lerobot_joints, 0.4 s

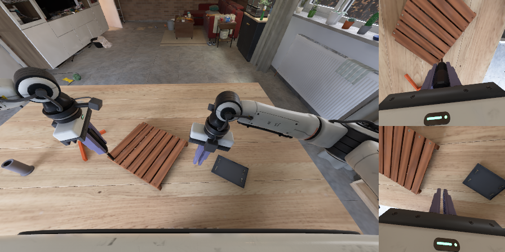R joints 66 30 -76 112 -100 87 86, 357 -33 119, -11 24 -96, -14 -96 -22, 8. L joints 101 71 -106 117 -89 84 -26, 392 329 165, 0 0 -100, -95 -31 0, 29. Torso joints 373. Base. Head 0 50. Camera 147 0 578, 64 0 -77, 0 -100 0
{"right_j1.pos": 65.8, "right_j2.pos": 30.5, "right_j3.pos": -75.7, "right_j4.pos": 112.5, "right_j5.pos": -99.6, "right_j6.pos": 86.6, "right_j7.pos": 85.7, "right_grip.pos": 7, "left_j1.pos": 101.3, "left_j2.pos": 70.7, "left_j3.pos": -105.7, "left_j4.pos": 116.9, "left_j5.pos": -89.1, "left_j6.pos": 84.0, "left_j7.pos": -25.9, "left_grip.pos": 23, "t1.pos": 373.0, "forward.pos": 0.0, "left.pos": 0.0, "turn_left.pos": 0.0, "pan.pos": -0.1, "tilt.pos": 50.0}

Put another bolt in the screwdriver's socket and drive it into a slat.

{"right_j1.pos": 65.5, "right_j2.pos": 32.1, "right_j3.pos": -81.7, "right_j4.pos": 115.7, "right_j5.pos": -110.7, "right_j6.pos": 93.8, "right_j7.pos": 114.6, "right_grip.pos": 7, "left_j1.pos": 101.4, "left_j2.pos": 70.7, "left_j3.pos": -105.6, "left_j4.pos": 117.0, "left_j5.pos": -89.0, "left_j6.pos": 84.2, "left_j7.pos": -25.8, "left_grip.pos": 0, "t1.pos": 373.0, "forward.pos": 0.0, "left.pos": 0.0, "turn_left.pos": 0.0, "pan.pos": -0.1, "tilt.pos": 50.1}
